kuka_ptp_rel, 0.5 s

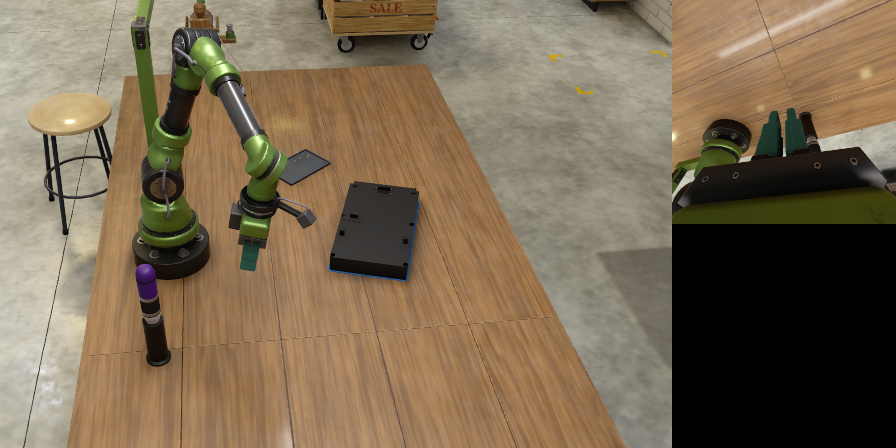R joints -5 16 -70 106 -20 90 96, 166 -290 975, -17 4 -99, -17 -99 -1, 11. Camera 143 -1389 1902, 13 78 -61, 99 -14 3

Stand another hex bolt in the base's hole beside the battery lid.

PTP_REL {A1 -16.02, A2 -5.20, A3 7.74, A4 5.11, A5 -1.47, A6 -7.36, A7 2.19}
